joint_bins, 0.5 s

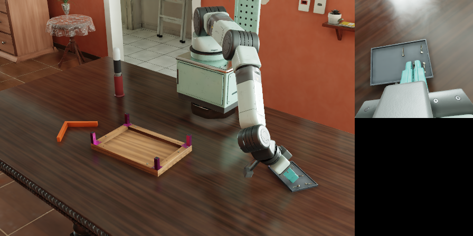R joints -53 82 -10 51 -124 -69 48, 283 519 31, -58 33 -75, 49 87 1, 6. Camera 1365 983 815, -67 -58 -46, -65 76 0

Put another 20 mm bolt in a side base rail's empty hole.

137 114 142 145 142 176 108 10
